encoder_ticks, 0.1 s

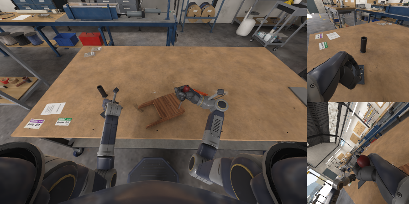R joints 7 12 17 92 90 -90 11, 445 -106 283, -23 97 2, 97 23 7, 0, tips 35 65 103, 20 39 68, 5 37 68, -9 32 63, -22 31 60. L joints -11 3 10 100 -31 -64 92, 524 274 95, 56 -16 -81, -27 -96 1, 0, tips 18 -41 106, 19 -54 108, 6 -45 63, -10 -43 56, -22 -42 51. Torso joints 608. Base. Head 0 55. Camera 105 0 698, 57 0 -82, 0 -100 0
2131,2180,2244,3092,3074,1019,2168,0,35,65,103,20,39,68,5,37,68,-9,32,63,-22,31,60,1919,2085,2163,3186,1691,1319,3094,0,18,-41,106,19,-54,108,6,-45,63,-10,-43,56,-22,-42,51,608,0,0,2048,2047,2673

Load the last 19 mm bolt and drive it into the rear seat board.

2131,2181,2244,3094,3071,1018,2168,0,34,69,100,21,46,56,5,43,58,-10,41,55,-22,42,47,1944,2029,2184,3233,1796,1437,3014,0,18,-45,103,20,-50,106,6,-45,63,-10,-43,56,-21,-41,51,608,0,0,2048,2047,2673
